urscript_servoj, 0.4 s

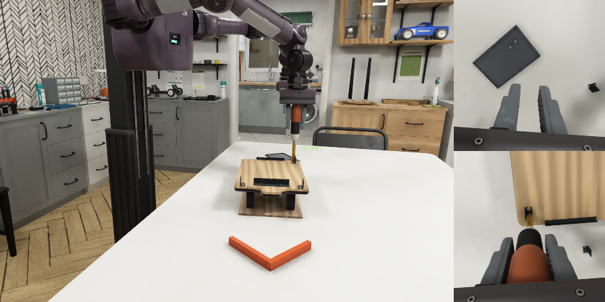R joints 99 -7 -125 59 -62 26 52, 560 23 211, 0 -1 -100, -96 -29 0, 34. L joints 97 57 -108 102 -77 1 -46, 466 292 228, 0 0 -100, -1 -100 0, 20. Torso joints 824. Base. Camera 778 -1045 395, -39 89 -25, 92 40 1
servoj([1.7299, -0.1146, -2.1846, 1.0294, -1.0907, 0.4460, 0.9049]) # right
rq_move(175) # right
servoj([1.6868, 1.0032, -1.8914, 1.7843, -1.3389, 0.0116, -0.8035]) # left
rq_move(209) # left
set_torso([0.824])
set_base([0.000, 0.000, 0.0000])

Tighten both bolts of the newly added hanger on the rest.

servoj([1.7295, -0.1120, -2.1806, 1.0342, -1.0924, 0.4376, 0.9053]) # right
rq_move(254) # right
servoj([1.6862, 1.0005, -1.8918, 1.7796, -1.3383, 0.0129, -0.8052]) # left
set_base([0.000, 0.000, -0.0002])
